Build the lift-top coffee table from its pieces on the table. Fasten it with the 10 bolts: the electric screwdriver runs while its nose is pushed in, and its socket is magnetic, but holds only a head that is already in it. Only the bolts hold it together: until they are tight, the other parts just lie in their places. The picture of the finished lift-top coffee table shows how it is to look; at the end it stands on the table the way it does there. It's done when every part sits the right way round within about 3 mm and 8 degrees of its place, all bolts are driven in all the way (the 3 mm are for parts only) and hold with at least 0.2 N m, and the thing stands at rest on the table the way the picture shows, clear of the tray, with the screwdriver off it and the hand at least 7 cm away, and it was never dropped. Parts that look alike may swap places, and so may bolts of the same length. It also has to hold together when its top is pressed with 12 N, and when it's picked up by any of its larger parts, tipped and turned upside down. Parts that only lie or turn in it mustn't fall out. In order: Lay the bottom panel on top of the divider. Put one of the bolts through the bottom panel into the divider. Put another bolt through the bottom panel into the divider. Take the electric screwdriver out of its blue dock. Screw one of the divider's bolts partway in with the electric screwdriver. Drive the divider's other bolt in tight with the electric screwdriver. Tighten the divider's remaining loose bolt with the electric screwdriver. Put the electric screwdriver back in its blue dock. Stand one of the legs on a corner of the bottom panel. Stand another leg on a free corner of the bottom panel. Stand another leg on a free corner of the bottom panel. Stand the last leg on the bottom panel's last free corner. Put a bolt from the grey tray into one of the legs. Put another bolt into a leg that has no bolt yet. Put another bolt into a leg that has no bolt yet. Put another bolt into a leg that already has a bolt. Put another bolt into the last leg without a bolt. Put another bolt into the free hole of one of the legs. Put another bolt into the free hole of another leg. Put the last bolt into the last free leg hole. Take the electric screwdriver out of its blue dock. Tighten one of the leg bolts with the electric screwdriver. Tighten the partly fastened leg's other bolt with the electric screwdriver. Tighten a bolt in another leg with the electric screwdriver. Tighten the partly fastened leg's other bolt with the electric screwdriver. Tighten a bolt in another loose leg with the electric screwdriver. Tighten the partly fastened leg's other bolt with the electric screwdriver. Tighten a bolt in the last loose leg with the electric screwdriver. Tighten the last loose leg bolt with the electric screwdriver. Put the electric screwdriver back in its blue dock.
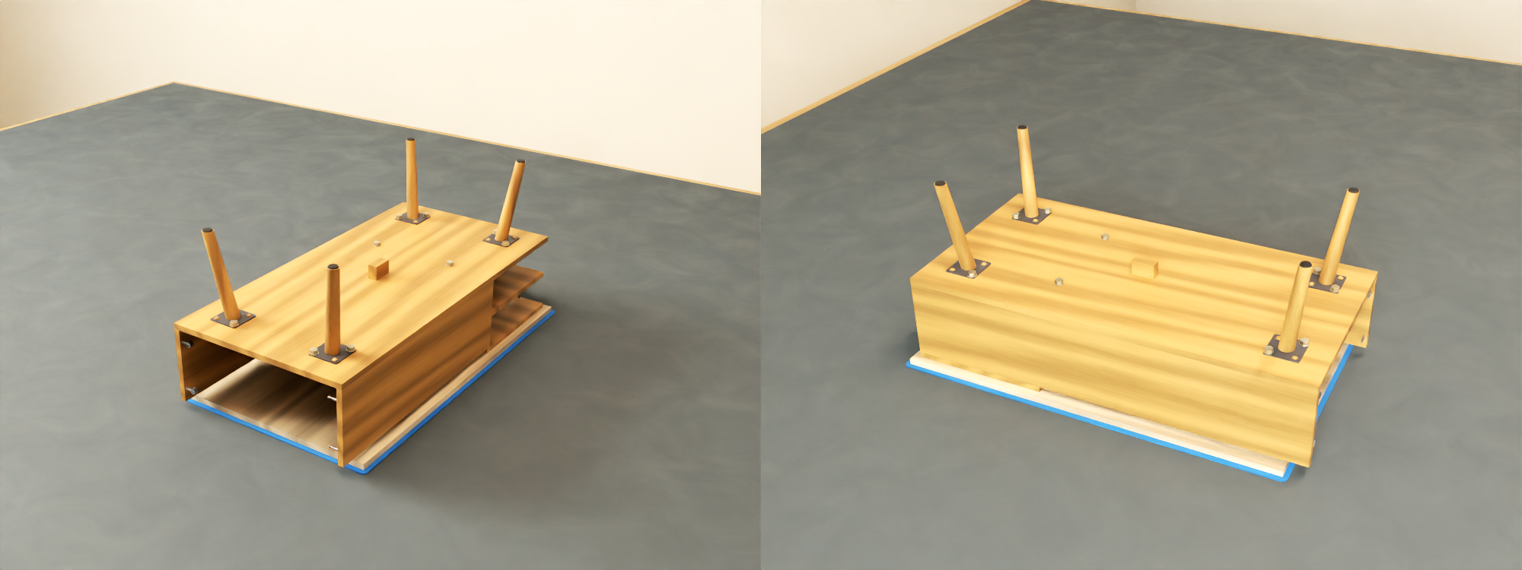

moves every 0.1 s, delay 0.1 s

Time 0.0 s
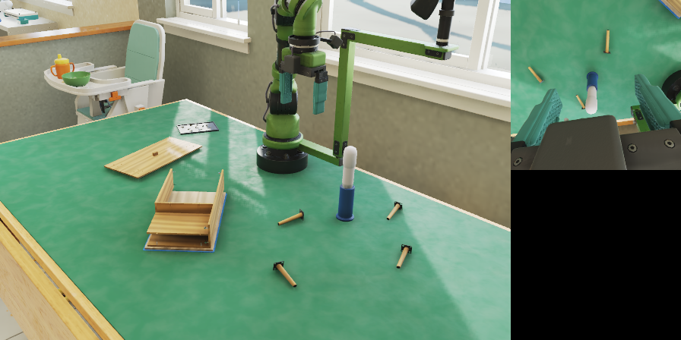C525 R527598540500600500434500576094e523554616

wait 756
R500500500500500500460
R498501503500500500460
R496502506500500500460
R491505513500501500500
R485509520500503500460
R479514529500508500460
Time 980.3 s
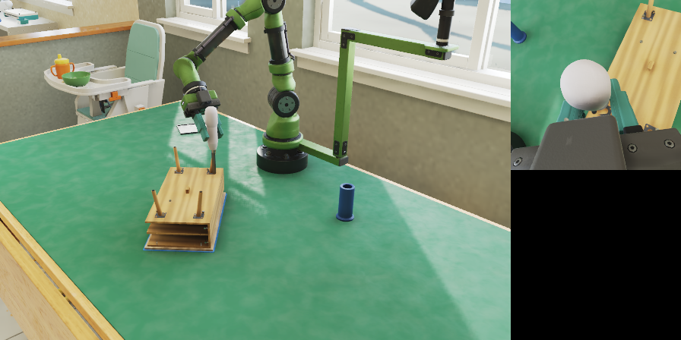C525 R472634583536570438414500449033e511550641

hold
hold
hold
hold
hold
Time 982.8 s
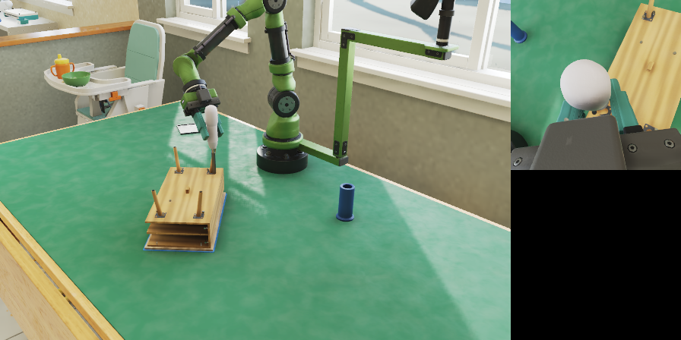C525 R472631582536571439414500449033e513549641

R501493497
R498492497
R493491496
R486490495
R483490498
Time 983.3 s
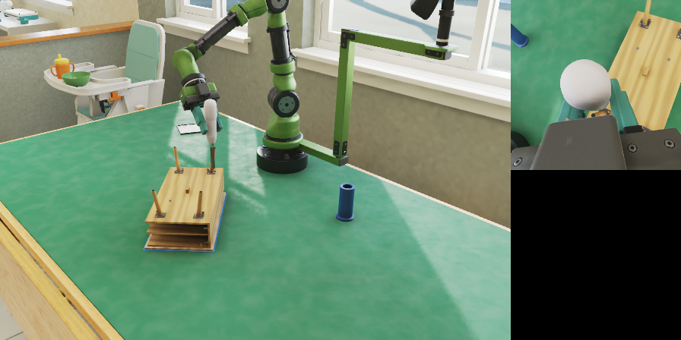C525 R470627580536571439414500449033e513550641

R486493504
R492498511
R500504518
R504507520
R505507513
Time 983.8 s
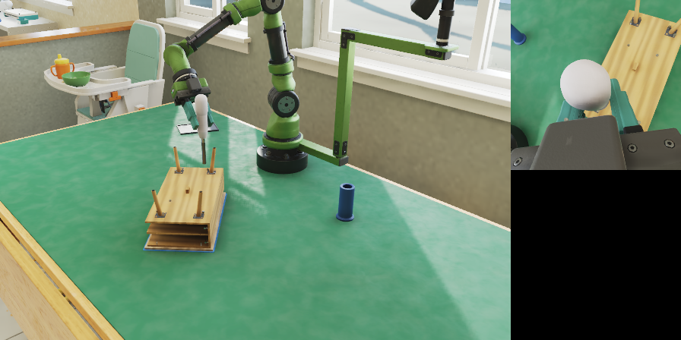C525 R466626585536571439414500449033e512550642

R504506505
R502504500
R501503499
hold
hold
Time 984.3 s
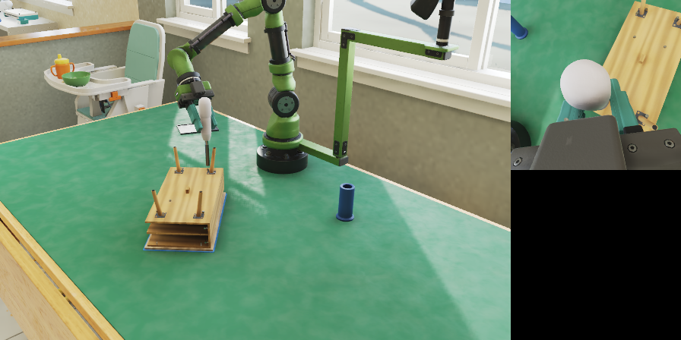C525 R468629587536571439414500449033e512550642

hold
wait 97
R500501498
R499502496
R499503498
R499502500
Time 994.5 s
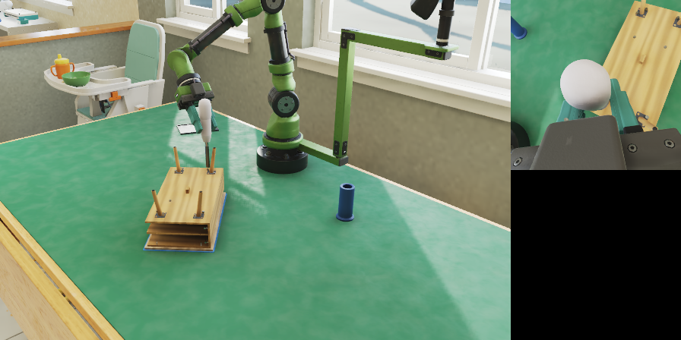C525 R467630586536571439414500449033e511550642

R500502501
R500503501
R500503502
R501502502
R502502503
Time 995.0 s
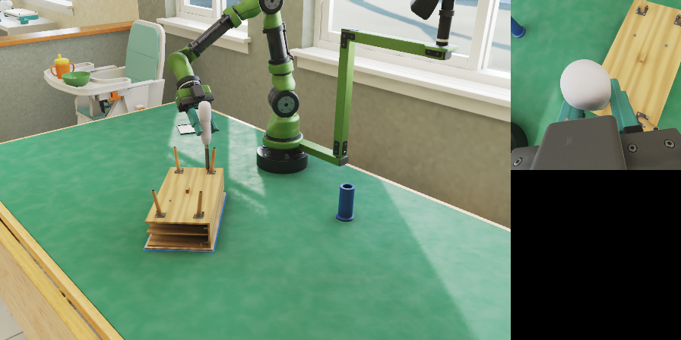C525 R467631587536570439414500449033e510550642

R503502503
R502502503
R502502503
R502502503
R503502503
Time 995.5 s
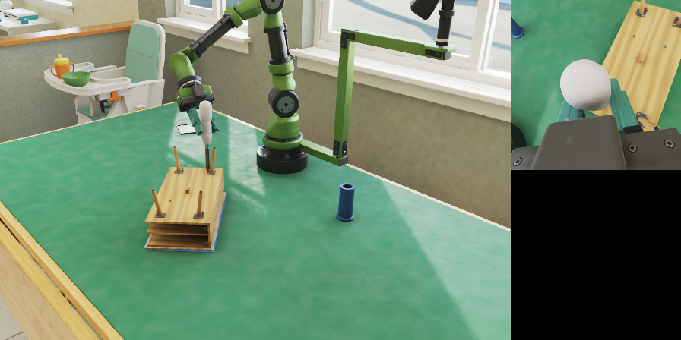C525 R468631587535570437414498449033e511550642

hold
hold
R500502500
R499503499
R500504500
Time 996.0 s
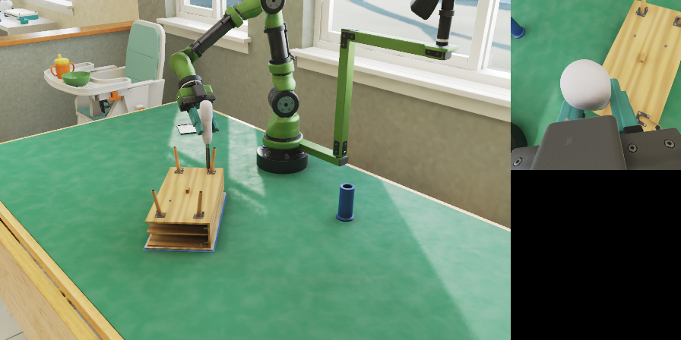C525 R468631587536570438414499449033e511550642

R501505501
R500505501
R500505501
hold
R501504501
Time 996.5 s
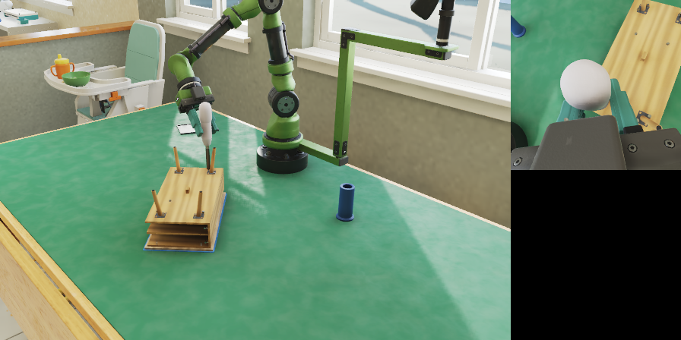C525 R468632588536570439414500449033e510550642

hold
hold
hold
hold
R500505501
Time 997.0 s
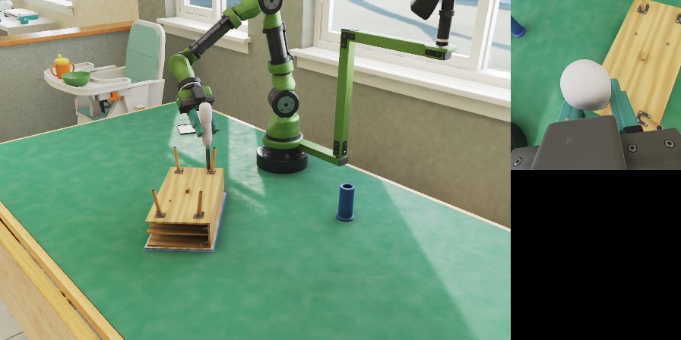C525 R468632588536570438414500449033e510550642

hold
R500505501
R501505501
R501506501
hold
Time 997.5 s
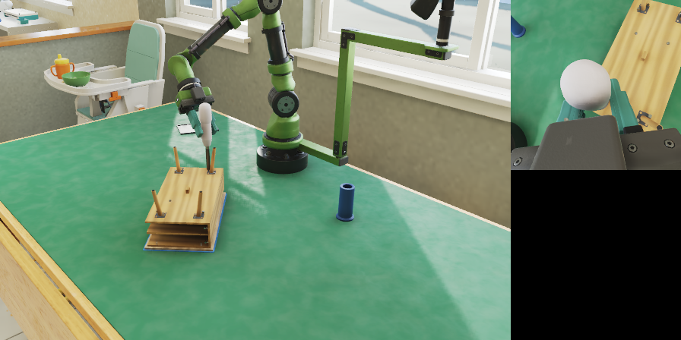C525 R468633588536570438414500449033e510550642

hold
hold
hold
hold
hold
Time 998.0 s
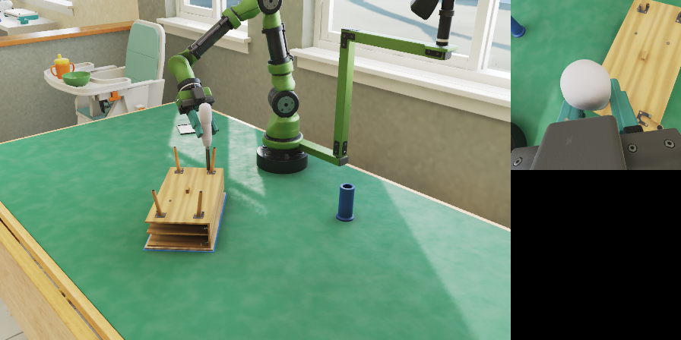C525 R468633588536570438414500449033e509550642

hold
hold
R501506501
hold
hold
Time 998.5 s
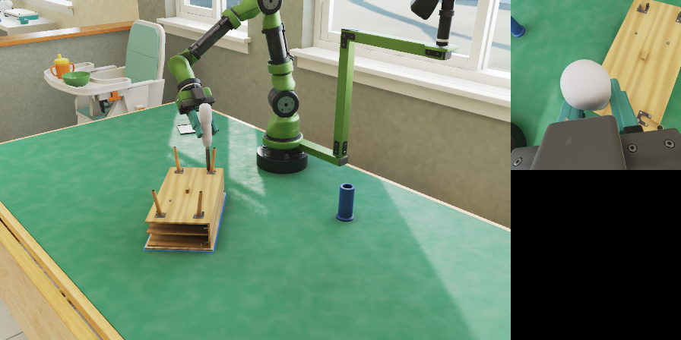C525 R468633588536570438414500449033e509550642

hold
hold
hold
hold
R501506501
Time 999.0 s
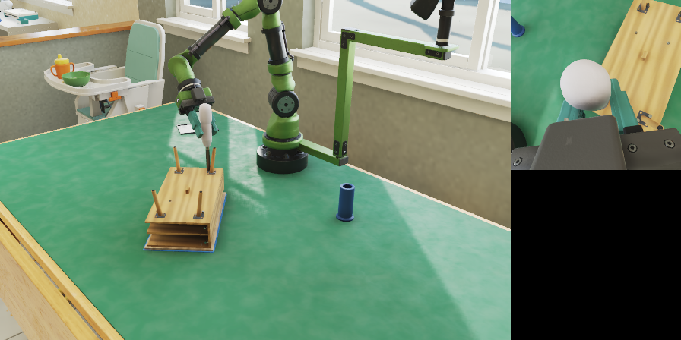C525 R468633588536570438414500449033e509550642

hold
hold
hold
R501506501
hold
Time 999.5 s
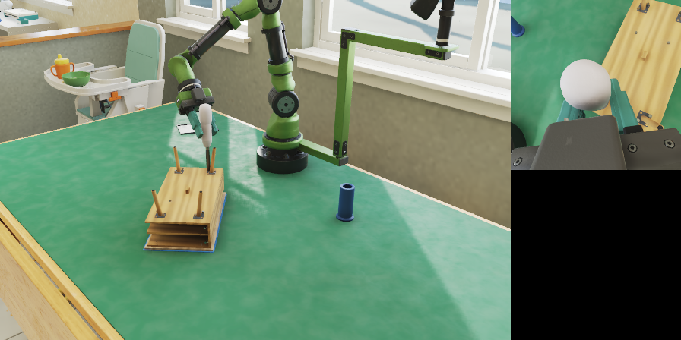C525 R468633588536570438414500449033e509550642

hold
hold
hold
R500506501
hold
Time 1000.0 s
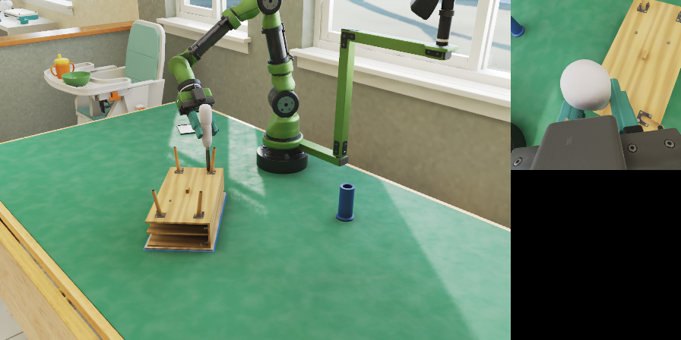C525 R468634588536570438414500449033e509550642

R501506501
hold
hold
hold
hold
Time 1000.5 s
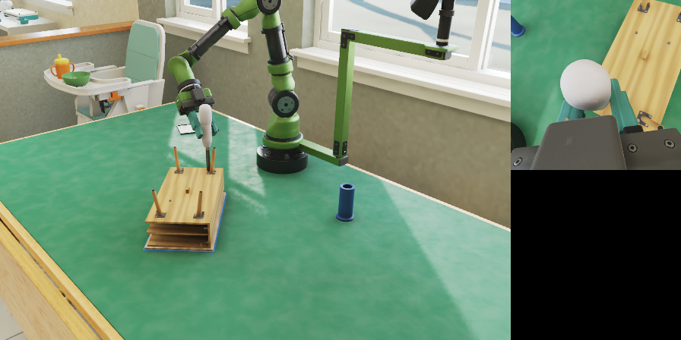C525 R468634588536570438414500449033e509550642

hold
hold
hold
hold
hold
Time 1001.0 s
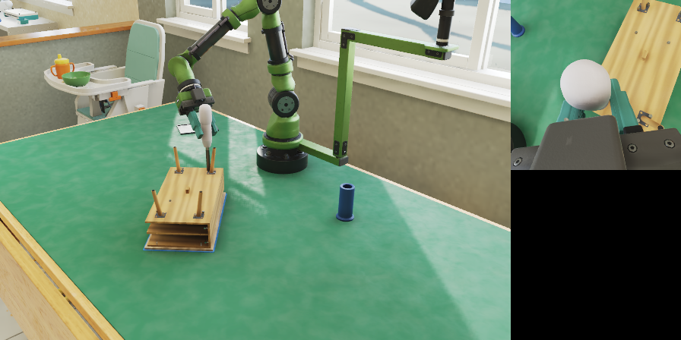C525 R468634588536570438414500449033e509550642

hold
Re500500496
hold
hold
hold
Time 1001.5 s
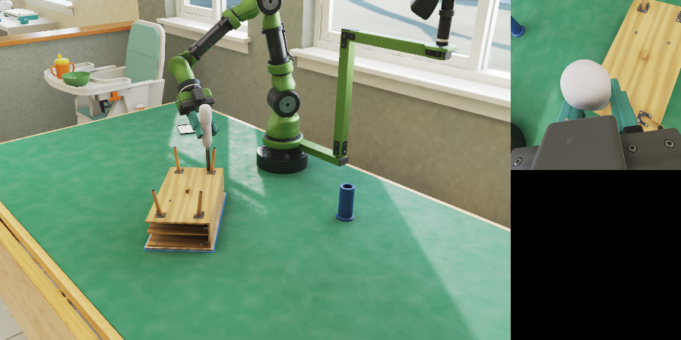C525 R468634588536570438414500449033e509550641

hold
hold
hold
hold
hold
